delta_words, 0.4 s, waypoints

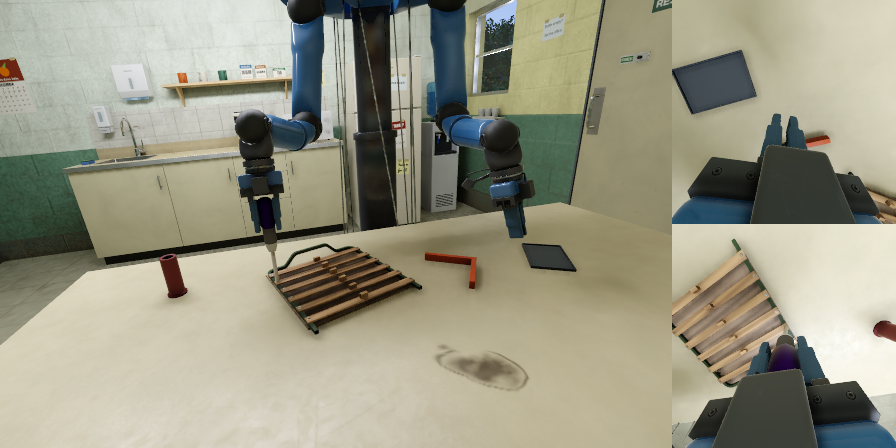R -178 238 699, 3 99 -15, -99 0 -16, 37. L 402 298 696, 18 96 -19, -72 0 -69, 11. Base. Camera 412, -3 33 94, 100 8 0

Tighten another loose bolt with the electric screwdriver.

R left 1 up 2 near 1 tipnear 1 close 10 L near 1 B500500500
